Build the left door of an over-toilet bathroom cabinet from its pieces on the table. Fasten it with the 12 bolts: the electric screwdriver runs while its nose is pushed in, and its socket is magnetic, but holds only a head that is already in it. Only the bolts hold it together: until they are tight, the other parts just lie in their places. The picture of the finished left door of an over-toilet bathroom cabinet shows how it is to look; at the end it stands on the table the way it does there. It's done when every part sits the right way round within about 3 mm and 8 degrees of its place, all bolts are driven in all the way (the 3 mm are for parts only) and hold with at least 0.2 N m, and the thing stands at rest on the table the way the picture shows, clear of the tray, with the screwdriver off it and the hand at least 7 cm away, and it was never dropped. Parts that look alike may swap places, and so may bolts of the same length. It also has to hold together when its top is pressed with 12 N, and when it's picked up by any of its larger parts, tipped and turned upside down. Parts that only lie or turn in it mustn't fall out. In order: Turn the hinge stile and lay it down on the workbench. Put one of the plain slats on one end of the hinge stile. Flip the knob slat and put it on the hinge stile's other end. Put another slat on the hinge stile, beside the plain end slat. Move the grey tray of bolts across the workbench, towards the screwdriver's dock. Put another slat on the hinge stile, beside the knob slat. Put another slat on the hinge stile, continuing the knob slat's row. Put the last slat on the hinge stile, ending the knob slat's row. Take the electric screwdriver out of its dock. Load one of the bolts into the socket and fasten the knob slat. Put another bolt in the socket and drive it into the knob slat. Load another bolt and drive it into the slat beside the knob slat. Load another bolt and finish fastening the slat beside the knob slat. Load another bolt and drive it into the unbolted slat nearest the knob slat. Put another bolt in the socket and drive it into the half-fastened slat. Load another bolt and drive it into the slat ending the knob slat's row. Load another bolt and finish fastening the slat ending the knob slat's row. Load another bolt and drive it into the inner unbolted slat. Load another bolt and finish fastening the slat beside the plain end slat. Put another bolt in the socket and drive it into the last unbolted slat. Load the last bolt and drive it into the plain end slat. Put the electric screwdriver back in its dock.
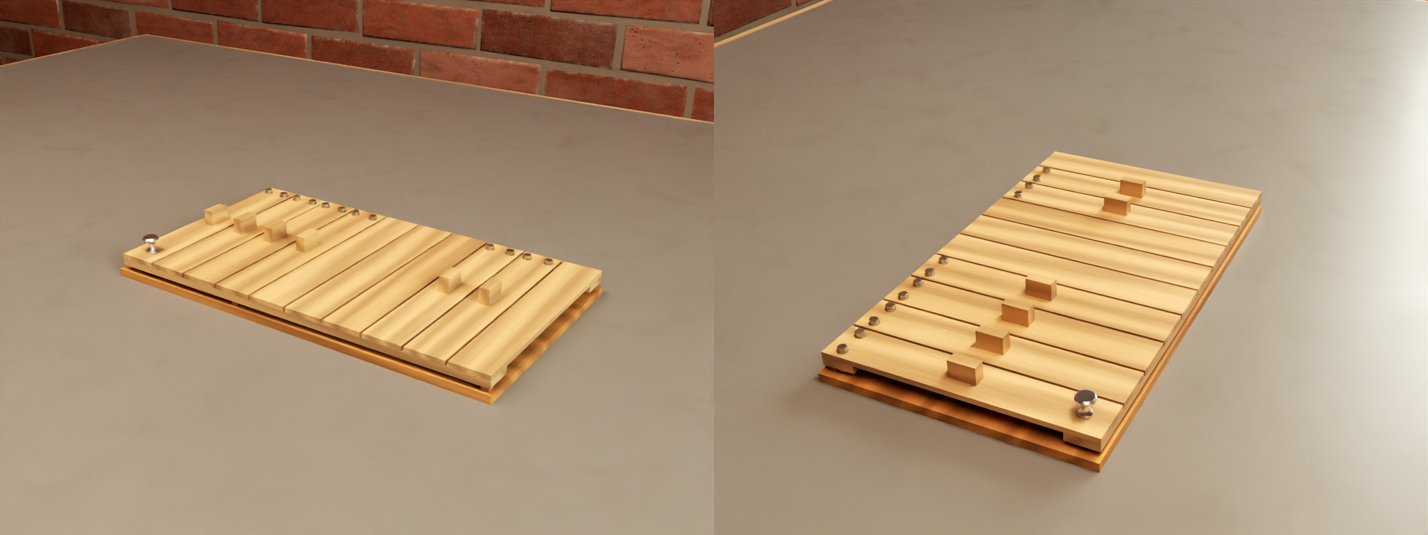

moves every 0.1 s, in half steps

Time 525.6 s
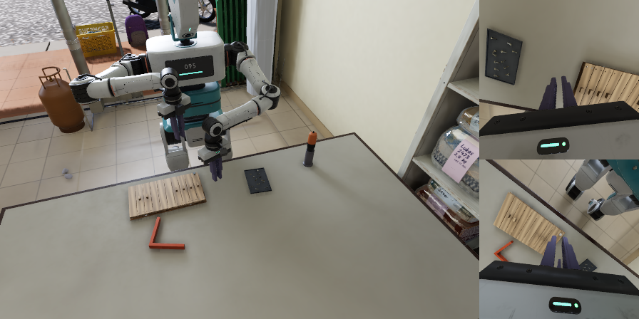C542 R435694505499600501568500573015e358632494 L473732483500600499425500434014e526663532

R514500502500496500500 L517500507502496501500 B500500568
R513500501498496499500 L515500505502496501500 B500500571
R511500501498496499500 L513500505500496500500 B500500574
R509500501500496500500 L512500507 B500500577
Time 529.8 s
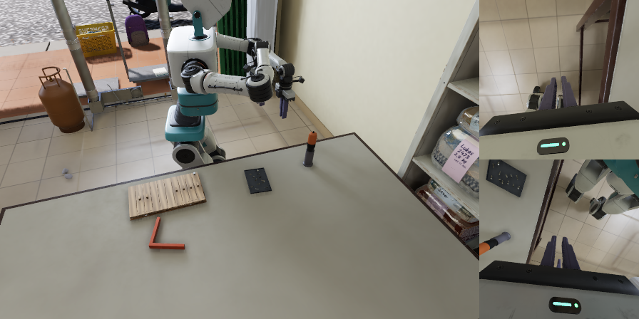C542 R519694570499600499452501588015e514632496 L553732599500600501539501408014e515663665

R510500490500514500540
R525500476500532500540
R542498461500552500540
R554498449500570500540
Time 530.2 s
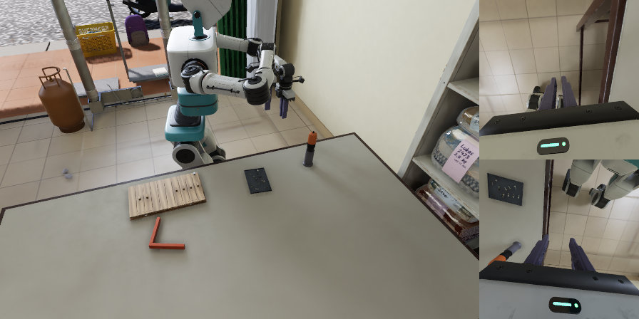C542 R526694564499600499480501598065e511633492 L553732599500600501539501408014e515663665

R562498440500584500538
R565498435500592500500
R568498431498594500500
R568498431498592500500e479496480
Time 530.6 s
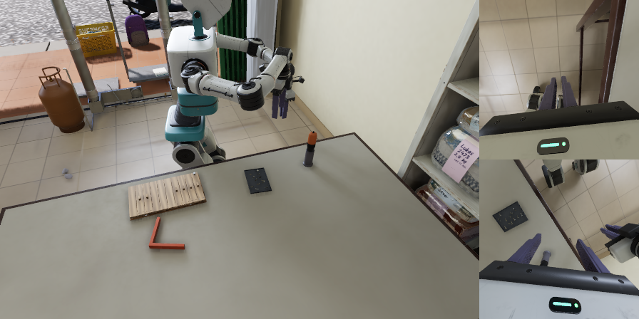C542 R539693551498600500540501591092e505634485 L553732599500600501539501408014e515663665

R569496436498592498500
R569494436498594498500
R569496436498594500500
R571500436500594500500
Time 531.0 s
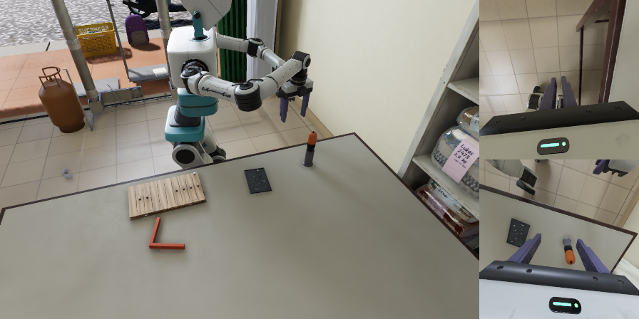C542 R556693535498600501594502534092e503634483 L553732599500600501539501408014e515663665

R571500434498592498500
R567498435498588498500e509492508
R557498444498578498500
R545500456498562498500
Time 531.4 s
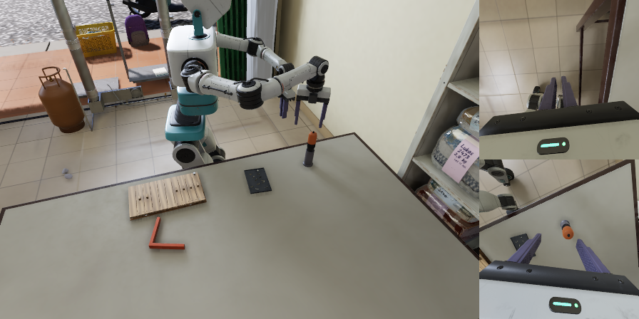C542 R570692522499600502596502471092e505633484 L553732599500600501539501408014e515662665

R532500471498542500500
R519498483500524500500
R507500493
hold
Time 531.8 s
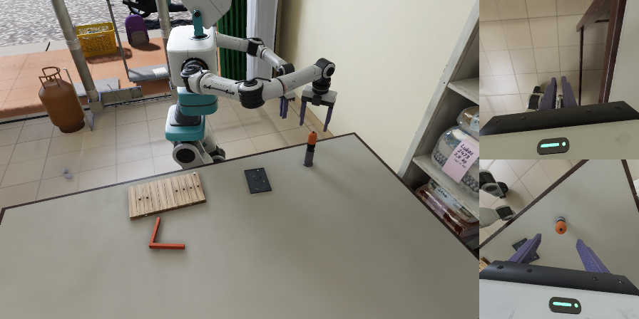C542 R574692518499600502590502456092e506633486 L553732599500600501539501408014e515662665

R500500500498500498500
hold
hold
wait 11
R500500502500500500474
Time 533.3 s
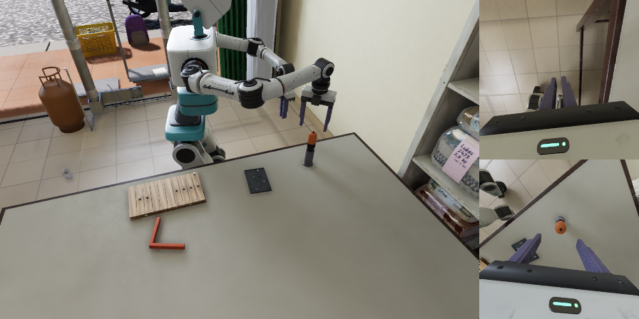C542 R574692518500600501590501456092e506633485 L553732599500600501539501408014e515662665

R501504504
R505510507500500500468
R508520510
R512530514
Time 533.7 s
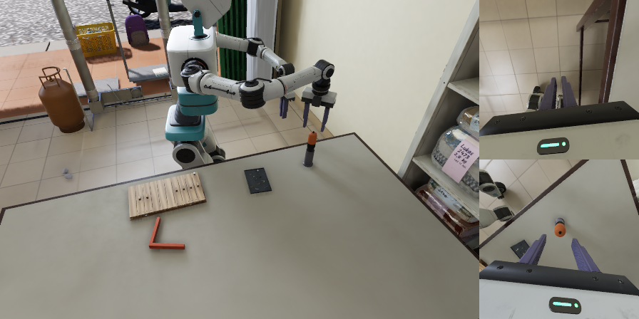C542 R575695520500600501590501456060e507634486 L553732599500600501539501408014e515662665

R512540514
R510550510
R505560505
R502562502
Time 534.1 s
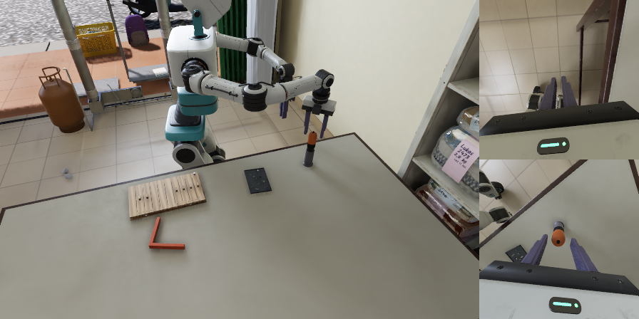C542 R577707522499600501590501456060e509638488 L553732599500600501539501408014e515662665

R500560502
R500558502
R500550502
R500534500
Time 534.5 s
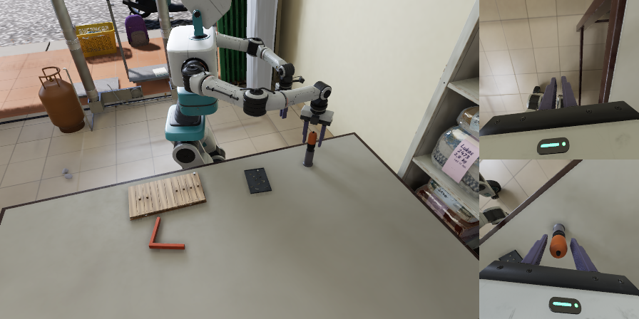C542 R576718523499600501590501456060e510643489 L553732599500600501539501408014e515662665

R500516500
R500506500
hold
R500500500500500500460
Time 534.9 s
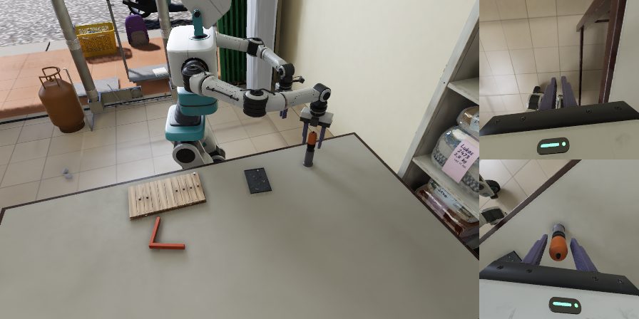C542 R576720523500600501590501456060e510644489 L553732599500600501539501408014e515662665

R500500500500500500460
R500500500500500500460
R500500500500500500460
R502500498500500500490
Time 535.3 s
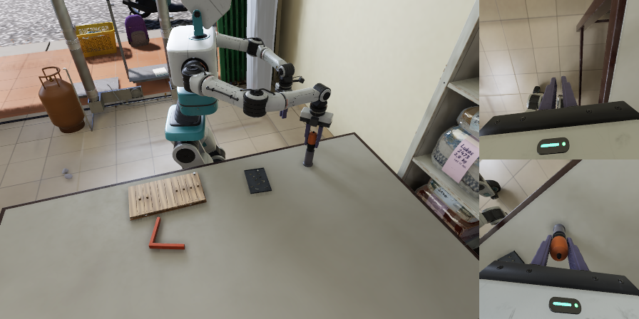C542 R576720523499600501590501456037e510644489 L553732599500600501539501408014e515662665

R502500498500500500490
R502500498500500500490
hold
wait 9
R500498498
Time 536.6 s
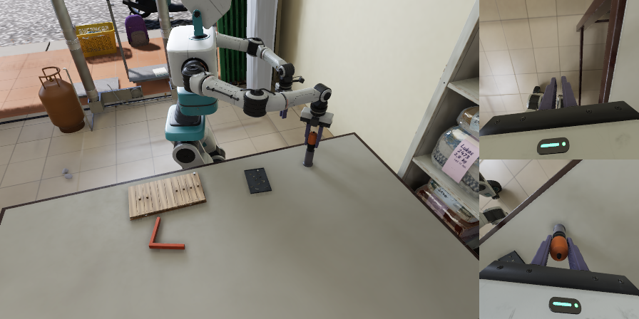C542 R576720523499600502590502456037e510644489 L553732599500600501539501408014e515662665

R500490498
R500478498
R500462498
R498446500
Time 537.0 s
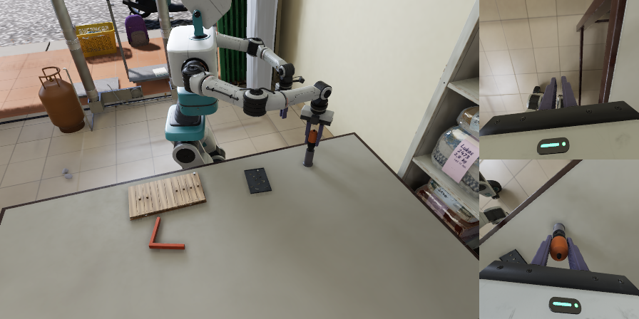C542 R576716522499600501590501456037e510643488 L553732599500600501539501408014e515662665

R500432500
R500426502
R500424502e499464504
R500428502
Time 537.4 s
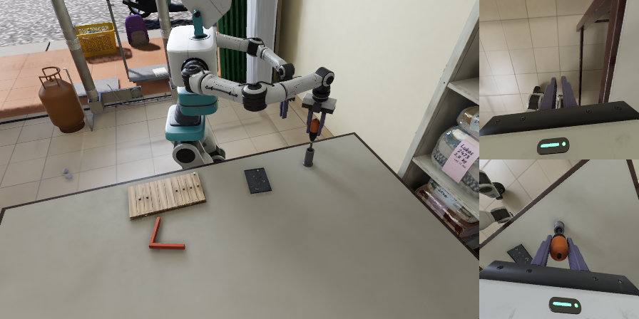C542 R576701522499600502590501456037e509636488 L553732599500600501539501408014e515662665

R500436502
R500450500
R500464500
R500478500
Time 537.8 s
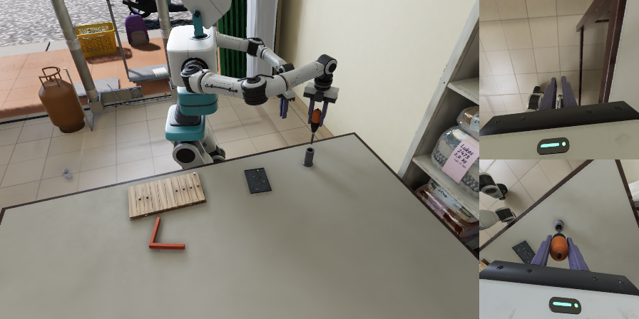C542 R576690522499600502590501456037e509632489 L553732599500600501539501408014e515662665

hold
R500496500
hold
hold
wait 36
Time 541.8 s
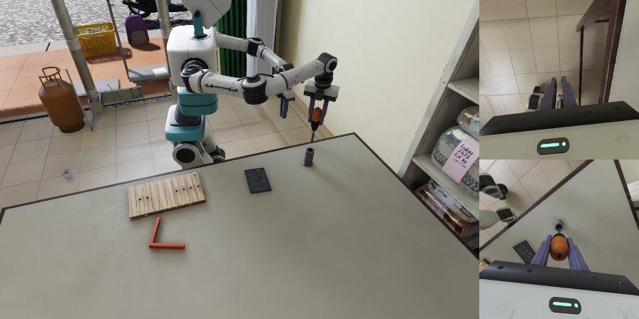C542 R576689522499600501590501456037e509632490 L553732599500600501539501408014e515662665

R502498502 L500500502 B500500505
R507498516500496498500 L500500512500498500500 B500500517
R517498540500492500500 L498500532500492500500 B500500534
R524496560498488500500 L496500548500488500500 B500500549
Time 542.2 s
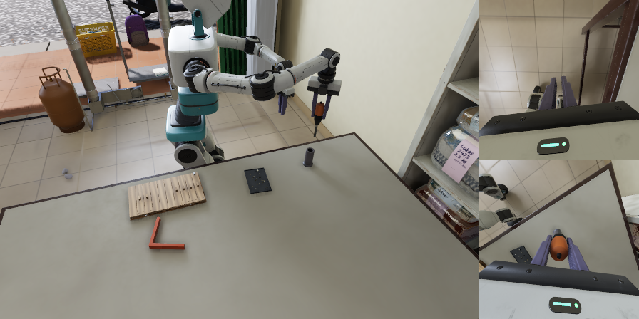C542 R583689538499600502594502466037e517632497 L552732613500600501549501413014e511662672

R525496568498488500500 L493500554500488500500 B500500560
R518496559498490499500 L491500545500490500500 B500500566
R509498541501492498500 L492500531500492500500 B500500566
R503498520501496498500 L494500515 B500500562
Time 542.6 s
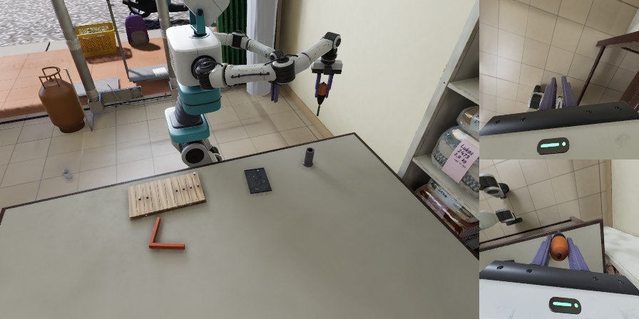C542 R593689581499600501600501493037e538631527 L543732644500600501570500429014e491663694

R500498496 L499498497 B500500554
R498498474500504500500 L507498481500504500500 B500500542
R497498452503510499500 L516498468500508500500 B500500526
R499498433503512499500 L522500457500512500500 B498500510
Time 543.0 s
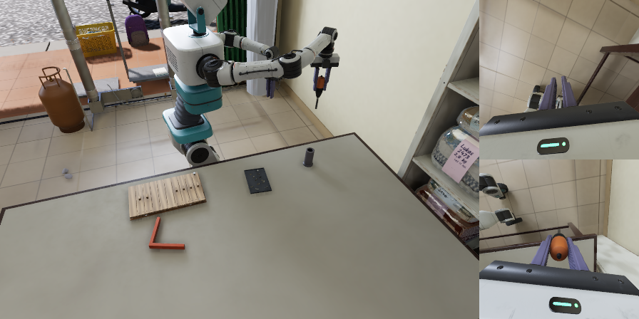C542 R594689593500600501600500499037e546631537 L539732652500600500575500434014e479663698

R497496427502512501500 L522500450502514501500 B489500501
R496496440499510502500 L517498459502510501500 B474500498
R492494464500506500500 L506496475501506498500 B461500499
R494492484 L499496490 B458500500
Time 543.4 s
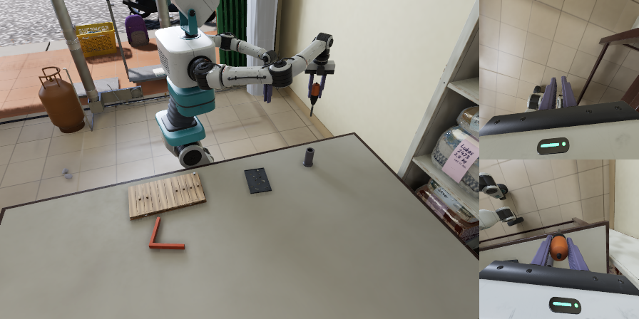C542 R582689576499600502600501493037e535632522 L532732638500600501570501429014e475662686

B466500501
B482500500
B496500498
R503502495499502502500 L506504499 B503500493
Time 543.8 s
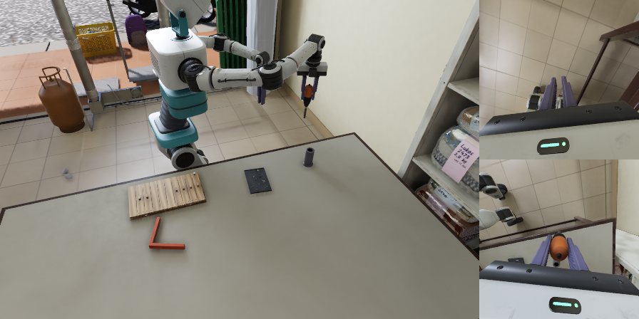C542 R576689572499600502600501492037e525632516 L526732635500600501570501429014e466662682

R498500485499504502500 L506502490499502502500 B503500487
R495496474500504500500 L505498480500506500500 B501500481
R495496469501504498500 L506498478500506500500 B499500475
R494496471500506500500 L508500479500506500500 B499500469
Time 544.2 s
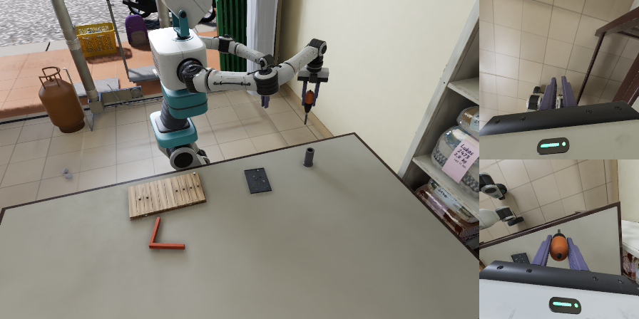C542 R574689556499600501598501482037e521632507 L530732624499600501562501422014e474662676

R493498471500506500500 L507500479 B499500463
R493498471500504500500 L505500478500504500500 B500500458
R492498471500504500500 L503498479500506500500 B500500453
R492498474500506500500 L503498479501506498500 B500500447
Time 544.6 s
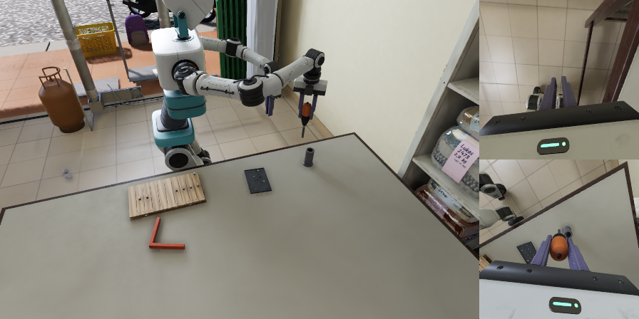C542 R566689529500600501594501466037e506633489 L535732603499600501548501412014e485662663

R491498475499506502500 L503500482501504498500 B500500442
R489496477499504502500 L500500481498504499500 B500500439
R489498480500504500500 L501500484498504499500 B500500435
R488498483 L500500485500504500500 B500500431
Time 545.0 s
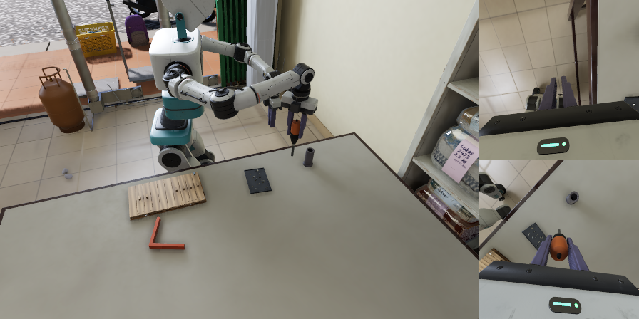C542 R549689496500600501583501445037e483634471 L535732576500600500527500404014e498662645

R487496483500504500500 L497498483500504500500 B500500427
R488496484 L498498486500504500500 B500500424
R489498489500502500500 L497500488 B500500422
R490498492500502500500 L496500492500502498500 B500500420
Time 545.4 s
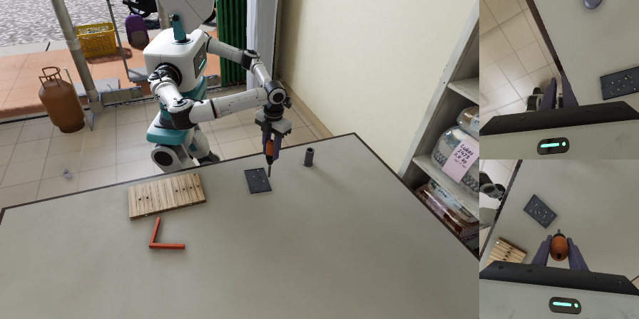C542 R520689465500600501567501425037e451634457 L528732545500600501501501400014e508661621

R492498492500502500500 L498500492 B500500418
R491496495500502500500 L497498492500502500500 B500500417
R493496497 B500500417
R496496499 L498498499 B500500416
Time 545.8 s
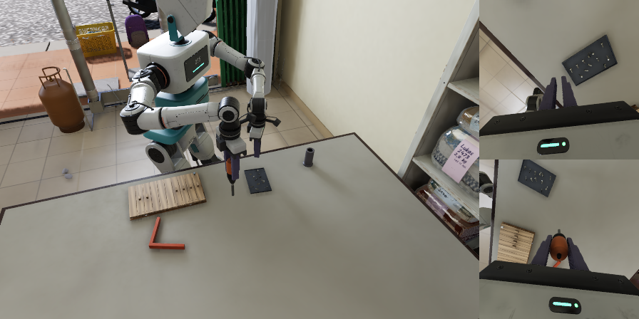C542 R484689441501600501544501410037e415634451 L512732517500600501474501403014e512661595

R498498499 L499500498 B500500416
R498498501 B500500417
R501498502 L501500502 B500500419
R504498503 L502500504 B500500420
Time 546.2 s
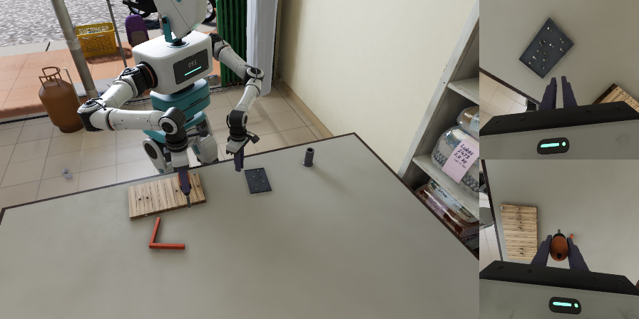C542 R444689428501600501520501402037e380634456 L491732494501600501451501413014e511661569

R507496503 L505500504 B500500421
R508498501 L505500504 B500500424
R511498501500498500500 L507500505497498500500 B500500427
R513498502 L508498506 B500500430
